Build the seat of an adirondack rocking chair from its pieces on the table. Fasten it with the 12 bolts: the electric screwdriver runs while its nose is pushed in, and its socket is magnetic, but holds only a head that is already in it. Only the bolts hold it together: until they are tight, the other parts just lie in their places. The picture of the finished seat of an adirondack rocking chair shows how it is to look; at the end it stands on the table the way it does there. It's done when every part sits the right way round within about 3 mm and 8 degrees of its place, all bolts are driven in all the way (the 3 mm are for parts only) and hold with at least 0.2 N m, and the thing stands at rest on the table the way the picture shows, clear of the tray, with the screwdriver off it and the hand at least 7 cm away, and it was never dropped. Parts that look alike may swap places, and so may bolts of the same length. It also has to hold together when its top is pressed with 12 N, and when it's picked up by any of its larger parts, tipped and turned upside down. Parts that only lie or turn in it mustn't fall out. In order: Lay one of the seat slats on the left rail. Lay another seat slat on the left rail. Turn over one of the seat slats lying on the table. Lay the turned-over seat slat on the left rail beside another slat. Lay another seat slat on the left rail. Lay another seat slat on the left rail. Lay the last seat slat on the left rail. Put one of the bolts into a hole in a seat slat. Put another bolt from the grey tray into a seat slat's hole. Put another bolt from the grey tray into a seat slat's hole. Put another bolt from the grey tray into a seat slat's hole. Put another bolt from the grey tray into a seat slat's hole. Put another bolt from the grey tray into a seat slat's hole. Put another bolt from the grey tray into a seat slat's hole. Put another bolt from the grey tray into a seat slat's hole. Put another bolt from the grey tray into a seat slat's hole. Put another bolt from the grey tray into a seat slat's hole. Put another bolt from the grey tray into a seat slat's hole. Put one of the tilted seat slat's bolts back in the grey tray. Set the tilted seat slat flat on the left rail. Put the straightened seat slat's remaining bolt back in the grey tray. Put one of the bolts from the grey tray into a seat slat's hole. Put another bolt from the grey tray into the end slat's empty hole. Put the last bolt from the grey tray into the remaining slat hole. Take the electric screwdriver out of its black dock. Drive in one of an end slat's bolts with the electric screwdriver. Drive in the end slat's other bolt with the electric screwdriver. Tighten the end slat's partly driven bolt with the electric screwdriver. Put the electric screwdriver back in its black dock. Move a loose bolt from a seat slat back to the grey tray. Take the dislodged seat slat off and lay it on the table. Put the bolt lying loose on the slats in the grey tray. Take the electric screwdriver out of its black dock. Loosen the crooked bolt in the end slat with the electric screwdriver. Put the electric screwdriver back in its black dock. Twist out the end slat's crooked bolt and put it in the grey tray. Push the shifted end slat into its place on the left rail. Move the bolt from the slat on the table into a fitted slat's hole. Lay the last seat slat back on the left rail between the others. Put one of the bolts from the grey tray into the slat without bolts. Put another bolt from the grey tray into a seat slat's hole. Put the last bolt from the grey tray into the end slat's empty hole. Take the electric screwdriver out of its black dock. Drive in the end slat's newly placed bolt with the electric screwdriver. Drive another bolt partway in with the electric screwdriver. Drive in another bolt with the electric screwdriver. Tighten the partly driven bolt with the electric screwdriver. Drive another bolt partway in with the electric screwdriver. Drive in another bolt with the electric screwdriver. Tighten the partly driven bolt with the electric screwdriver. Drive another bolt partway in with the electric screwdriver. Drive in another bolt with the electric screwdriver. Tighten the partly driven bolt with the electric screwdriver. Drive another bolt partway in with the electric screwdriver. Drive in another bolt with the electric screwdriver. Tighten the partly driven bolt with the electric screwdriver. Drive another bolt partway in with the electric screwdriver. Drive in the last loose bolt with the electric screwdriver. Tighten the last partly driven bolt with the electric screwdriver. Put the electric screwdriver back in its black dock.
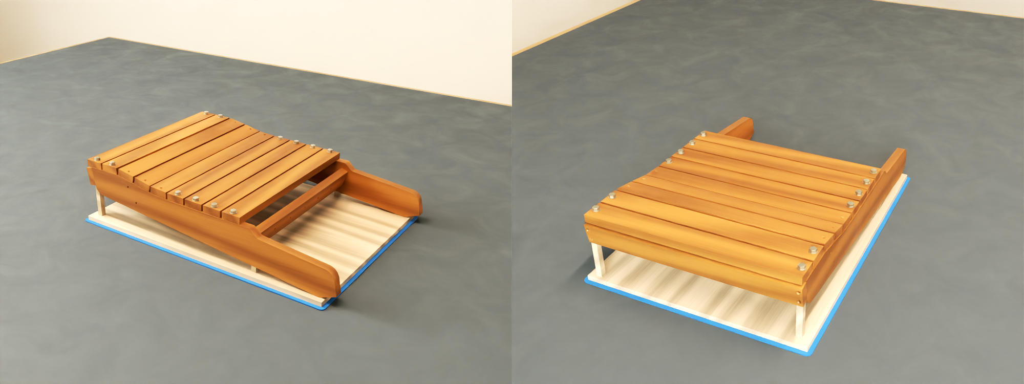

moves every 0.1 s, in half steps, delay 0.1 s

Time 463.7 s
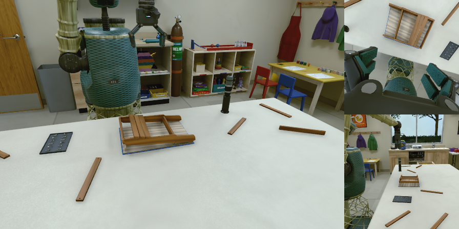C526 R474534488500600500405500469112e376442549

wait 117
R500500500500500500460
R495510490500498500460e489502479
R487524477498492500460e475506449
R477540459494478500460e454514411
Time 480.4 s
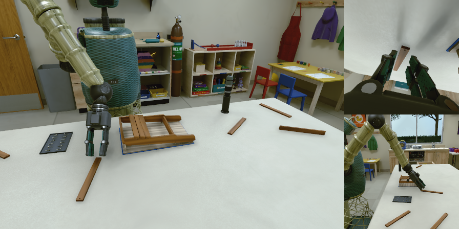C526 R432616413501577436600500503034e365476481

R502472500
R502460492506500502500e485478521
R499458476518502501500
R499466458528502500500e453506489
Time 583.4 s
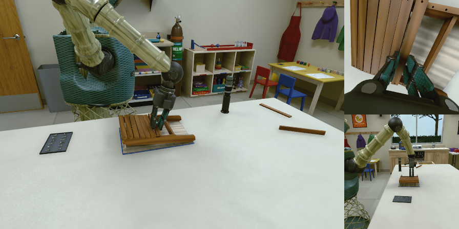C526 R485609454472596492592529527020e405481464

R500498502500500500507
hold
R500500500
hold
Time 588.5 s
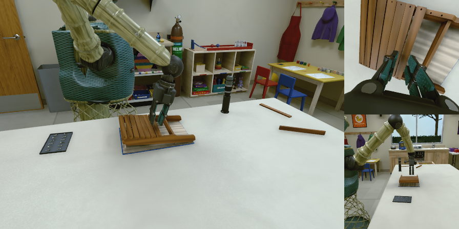C526 R484602454472596492592529527028e404474463

R500444502e502444498
R500438500e504438498
R500432500e504430494
R500428502e505424490
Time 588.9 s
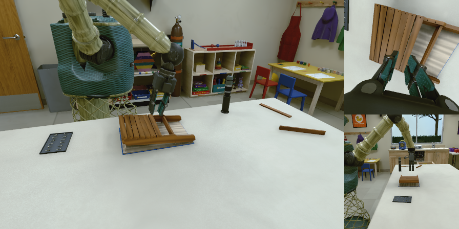C526 R484590454472596492592529527028e404463464

R500426502e507416486
R498424500e511410479
R498422500e512404473
R498422502e516396467
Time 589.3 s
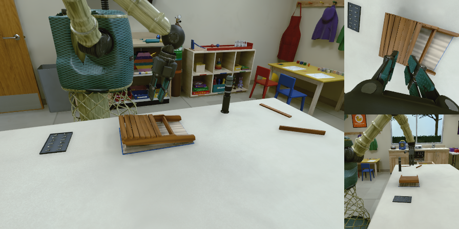C526 R485576454472596492592529527028e402450467

R500422502e519390459
R500422502e521384453
R498422502e525380444
R498426502e526376438
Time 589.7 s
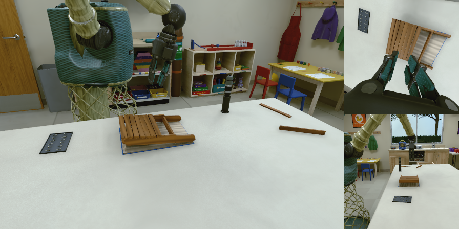C526 R485559454472596492592530527028e401436471

R498430500e530374432
R498432500e531370426
R498438502e533370422
R498444502e537374418
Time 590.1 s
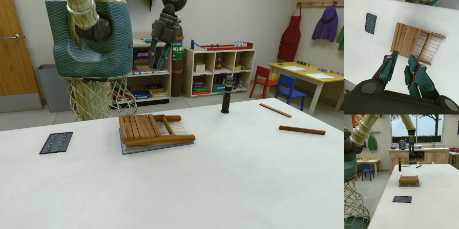C526 R485542454471595492592530527028e400423473

R498450502e537376416
R498456502e537380414
R498464500e537388414
R498470500e535396416
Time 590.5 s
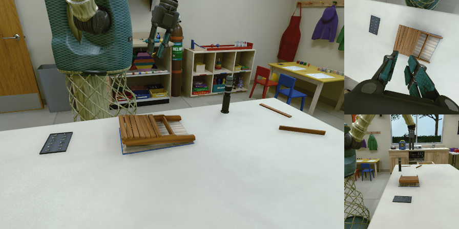C526 R485531454471595492592530527028e400413474

R498478502e533408418
R498486502e531420422
Re530434428
Re526446436
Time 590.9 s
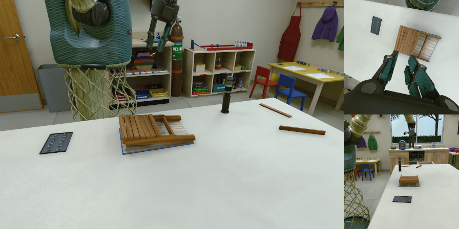C526 R485527454471595492592530527028e401406471

Re521456447
R498498502e517464457
Re512474467
Re508484475
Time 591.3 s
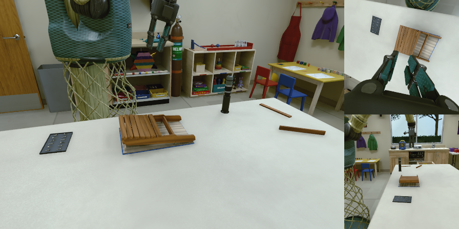C526 R485527454472596492592529527028e403401466

B502500500
B510500501
R506498504500498500500 B522500503
R514498505 B535500505
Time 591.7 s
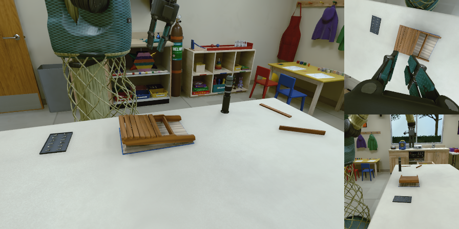C526 R485527454472596492592529527028e407399462

R518502507 B547500507
R516502507 B555500509
R510498505500498500500 B559501509
R504498504 B560501509
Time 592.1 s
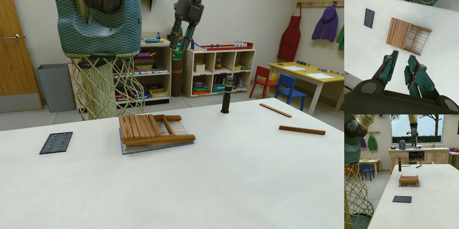C526 R506527453472596491591529529028e430399460

B556500507
R496498500 B548500506
B537500507
R492496500 B524500505
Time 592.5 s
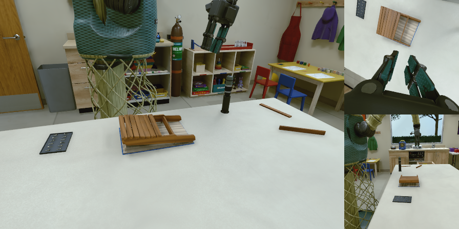C526 R538527451473596490590529532028e456399456

R488494501500502500500 B511500503
R492494502 B502500510
R509496513500498500500 B499500523
R540498534500492500500 B499500538
